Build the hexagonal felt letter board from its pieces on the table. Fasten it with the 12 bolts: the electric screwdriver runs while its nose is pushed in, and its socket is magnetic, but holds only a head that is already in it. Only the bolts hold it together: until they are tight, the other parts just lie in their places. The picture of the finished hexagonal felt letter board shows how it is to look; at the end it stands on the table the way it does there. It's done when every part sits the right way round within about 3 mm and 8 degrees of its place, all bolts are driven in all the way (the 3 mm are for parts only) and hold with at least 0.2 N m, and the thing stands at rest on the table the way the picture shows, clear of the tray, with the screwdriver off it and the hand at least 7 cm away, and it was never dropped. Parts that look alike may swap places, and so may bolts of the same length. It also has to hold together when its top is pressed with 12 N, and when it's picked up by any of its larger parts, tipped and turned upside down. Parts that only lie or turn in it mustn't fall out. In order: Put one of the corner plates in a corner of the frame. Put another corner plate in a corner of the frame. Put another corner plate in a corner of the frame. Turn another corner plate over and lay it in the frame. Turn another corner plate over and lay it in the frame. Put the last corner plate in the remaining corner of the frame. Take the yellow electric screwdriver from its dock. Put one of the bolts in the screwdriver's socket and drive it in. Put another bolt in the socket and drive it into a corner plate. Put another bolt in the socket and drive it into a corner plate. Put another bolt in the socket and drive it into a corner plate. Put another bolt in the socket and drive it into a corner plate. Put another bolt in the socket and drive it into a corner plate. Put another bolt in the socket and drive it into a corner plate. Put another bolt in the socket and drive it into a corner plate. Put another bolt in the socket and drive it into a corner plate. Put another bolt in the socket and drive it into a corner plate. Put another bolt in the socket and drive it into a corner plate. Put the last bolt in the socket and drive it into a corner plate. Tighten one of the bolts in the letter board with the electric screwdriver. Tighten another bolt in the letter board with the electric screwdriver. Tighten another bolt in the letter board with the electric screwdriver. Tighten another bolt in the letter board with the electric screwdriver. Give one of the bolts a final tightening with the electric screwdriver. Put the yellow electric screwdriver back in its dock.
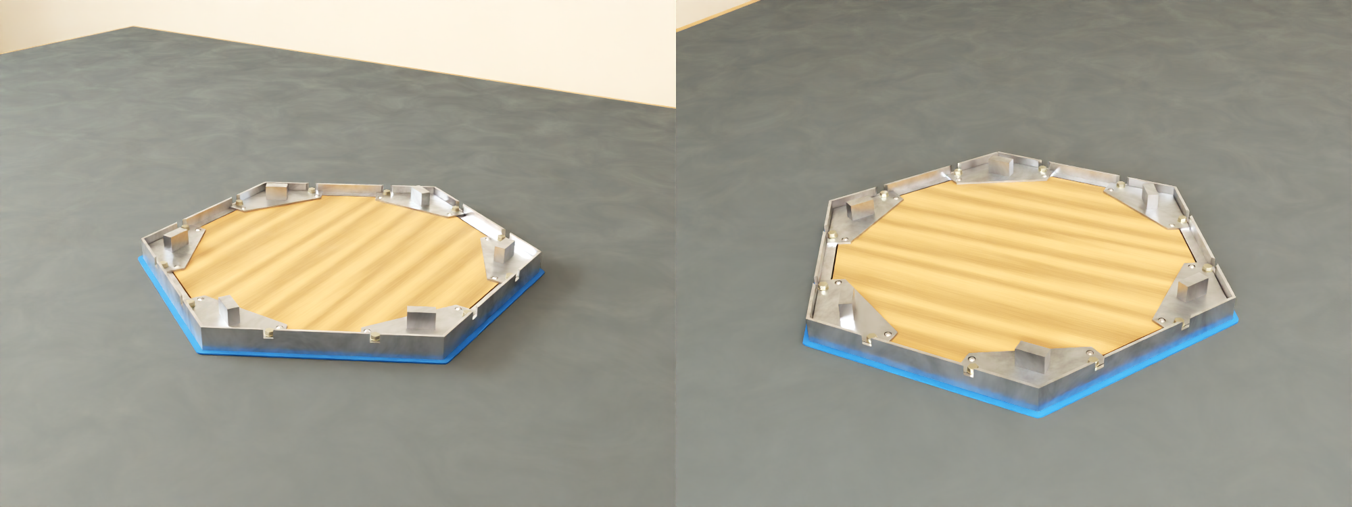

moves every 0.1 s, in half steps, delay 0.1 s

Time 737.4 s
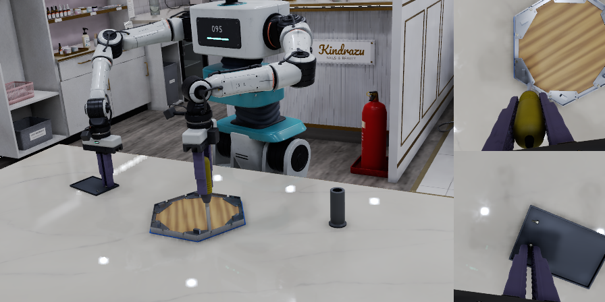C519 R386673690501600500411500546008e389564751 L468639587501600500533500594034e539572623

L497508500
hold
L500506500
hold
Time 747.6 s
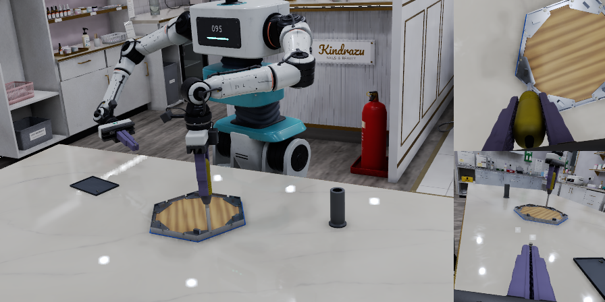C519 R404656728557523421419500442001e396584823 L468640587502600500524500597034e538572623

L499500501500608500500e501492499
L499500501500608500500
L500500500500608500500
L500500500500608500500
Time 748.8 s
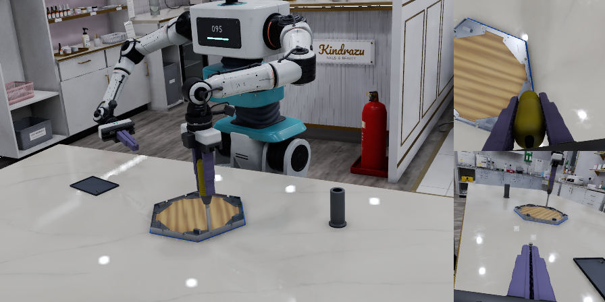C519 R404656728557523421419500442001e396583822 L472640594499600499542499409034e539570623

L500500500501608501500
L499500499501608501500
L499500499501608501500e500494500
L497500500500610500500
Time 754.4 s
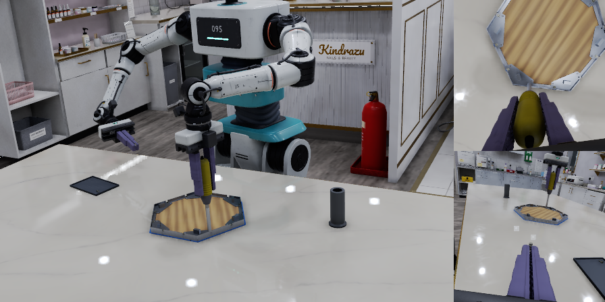C519 R404656728557523421419500442001e396583822 L467640588502600499562500579034e538571623

L499500499501398501500
L500500500499418501500
L499500501499440501500
L500500500501468501500
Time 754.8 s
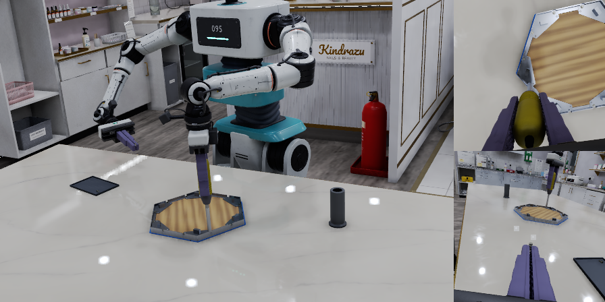C519 R404656728557523421419500442001e396583822 L469640586502600500498500600034e538572623

hold
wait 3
L500498500
L499496501
L499492501
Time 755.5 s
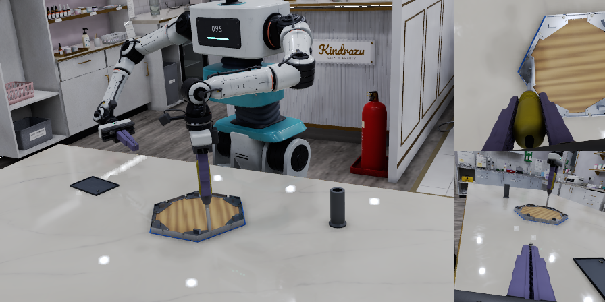C519 R404656728557523421419500442001e396583822 L470640586502600500489500599034e538573623

L499490501
L500488500
L500490500
L500492500
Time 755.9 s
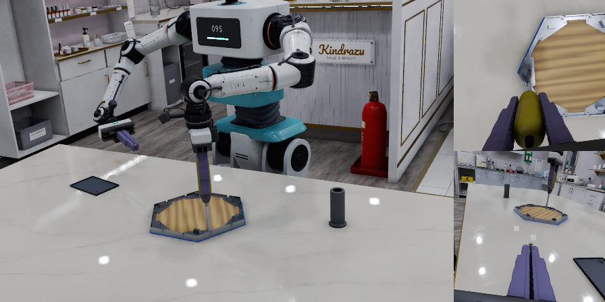C519 R404656728557523421419500442001e396583822 L469639586501600501489499599034e538572623

L500492500
L500492500
hold
hold
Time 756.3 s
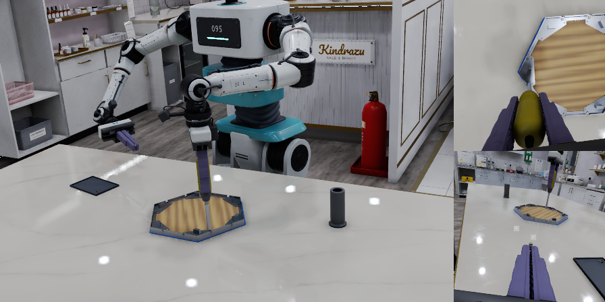C519 R404656728557523421419500442001e396583822 L469638586502600501489499599034e538572623

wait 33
R504500496 L501490501500502500500
R508500491 L501480501500504500500
R511502485 L493468513499510501500
R512502481 L486462530500516500500
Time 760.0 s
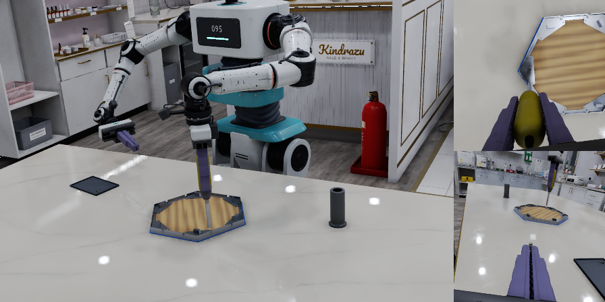C519 R405656727557523421419500442001e396583822 L470636586502600501491499600034e539571623

R517502475 L477466555500520500500e497484497
R520504469 L466476575500526500500
R524506465 L464482584500530500500
R527504462 L461484584501530499500
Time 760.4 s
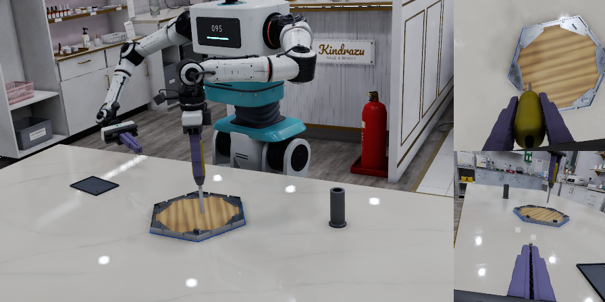C519 R408657722557523421419500442001e396585820 L464630597501600500506500600034e539569623

R528506463 L461484584501530499500
R527508465 L463486585501532499500
R525506466 L461486587501534501500e466494504
R524504468 L460486585501536501500
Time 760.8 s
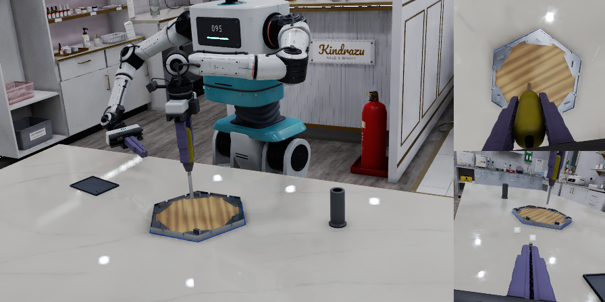C519 R414658713557523421419500442001e396589817 L455627617502600499530500596034e532569623

R520502472 L460486585500536500500
R515502478 L461490587501534499500
R511502483 L460490585500534500500
R508502488 L460488585501536501500
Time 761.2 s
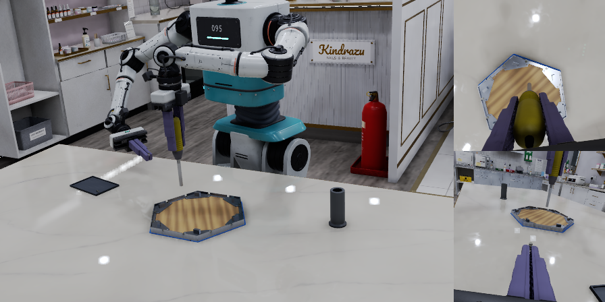C519 R419659707557523421419500442001e396591814 L446624636502600499554500584034e523569626

R504500493 L461486584501536501500e444492519
L458486584501536501500
L457486585500536500500
L458486587500534500500
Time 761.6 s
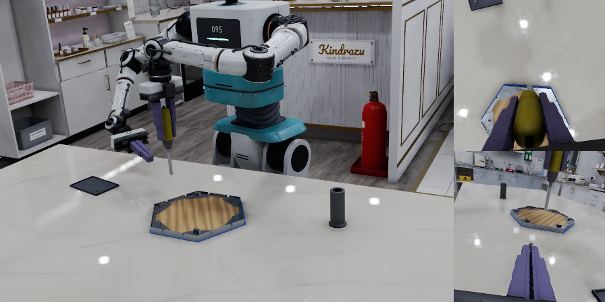C519 R420659705557523421419500442001e395592814 L437622656501600499575500566034e510568630

L460486585500534500500
L463486585501534501500e441486541
L463488585501532501500
L463488585501530501500
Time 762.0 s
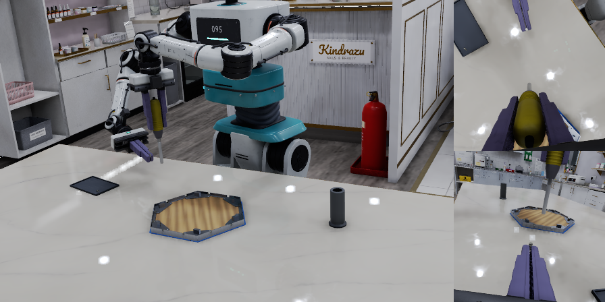C519 R420659705557523421419500442001e395592813 L428620676501600498590499544034e496566639

L461490584500530500500
L461490581499528501500
L466498572500524503500
L474506558501518501500
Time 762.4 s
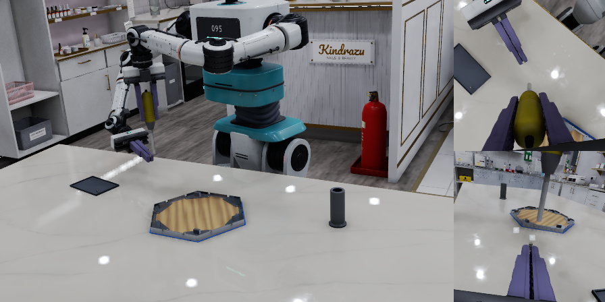C519 R420659705557523421419500442001e396592813 L420618696501600498597499523034e484564651

L483510539501512501500
L490508523500508500500
L495504512500504500500
hold
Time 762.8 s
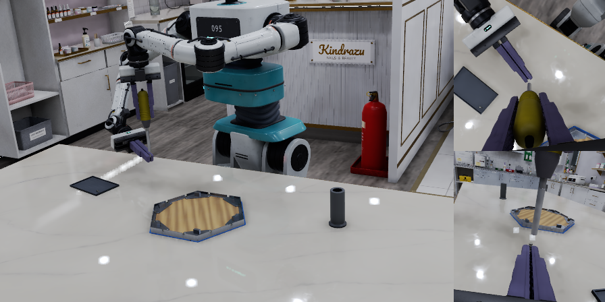C519 R420659705557523421419500442001e396592813 L416620705501600498599500512034e479564658

hold
hold
hold
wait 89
R500500500503498503500
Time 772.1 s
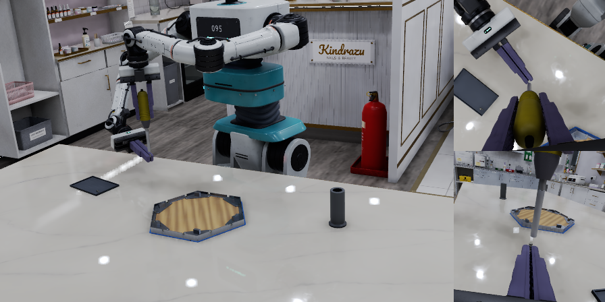C519 R420659705557523421419500442001e396592813 L416620706501600498599500512034e478565659

R500500500509498508500
R499500501510500512500
R497498503509500511500
R500498503507500507500
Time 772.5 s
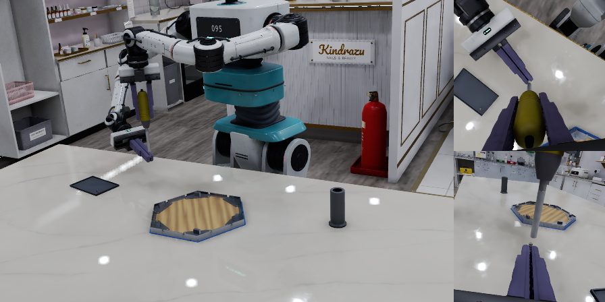C519 R419659705556530423419499441001e394589814 L416620706501600498599500512034e478565659

hold
hold
hold
hold
hold
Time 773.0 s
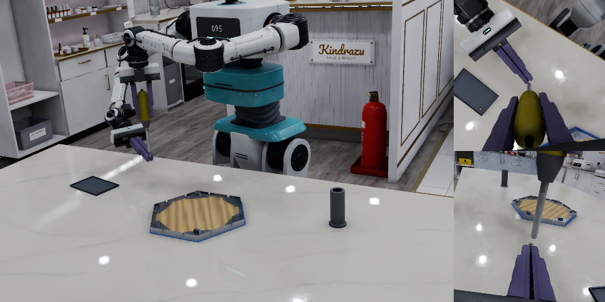C519 R419659706555534424419498441001e394587815 L416620706501600498599500512034e478565659

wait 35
L501502501
L500506503
L500508503
L500506506
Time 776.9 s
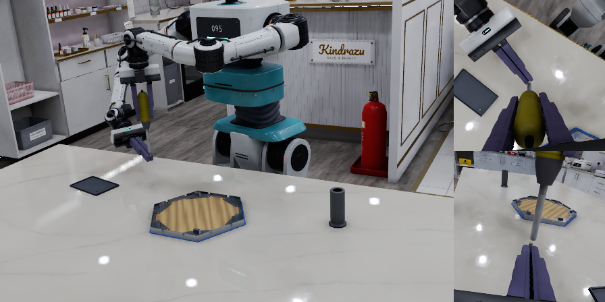C519 R419659706555534424419498441001e394587815 L416621706501600498599500512034e478565659

L500506503
L500508500
L500510500e501500499
L503510500
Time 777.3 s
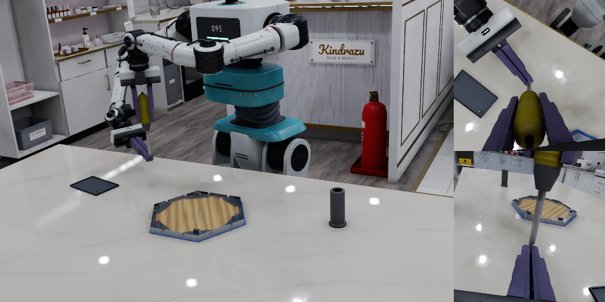C519 R419659706555535424419498441001e394587815 L416623707500600499599500512034e478566659

L503510500
L501510499
L501508499
L503508500
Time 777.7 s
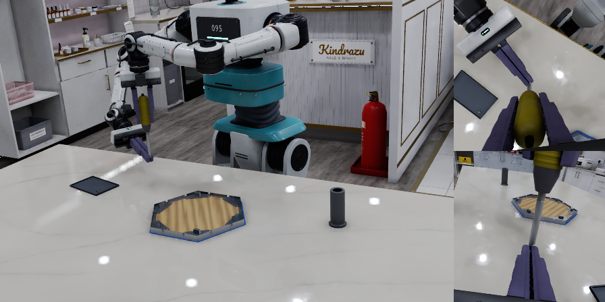C519 R419660706554535424419498441001e394587815 L416624707500600499599500512034e479566659

L503508500
hold
L500500500
L500496500
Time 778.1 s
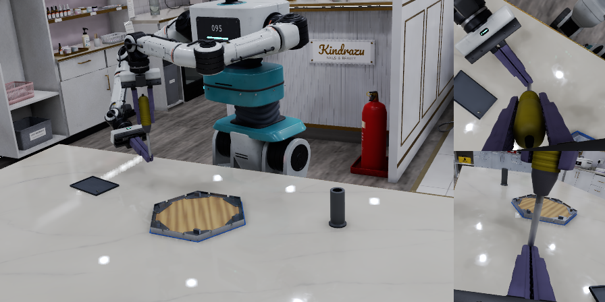C519 R419660706554535424419498441001e394587815 L416624707500600498599500512034e479566659

R500496500 L500492500
L501492499
hold
hold
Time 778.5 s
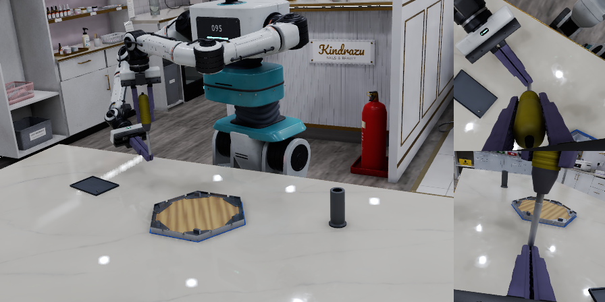C519 R419659706555534424419498441002e394587815 L416623707500600498599500512034e478566659

hold
hold
L500496500
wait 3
R499504501500500500514
R499504501500500500507
hold
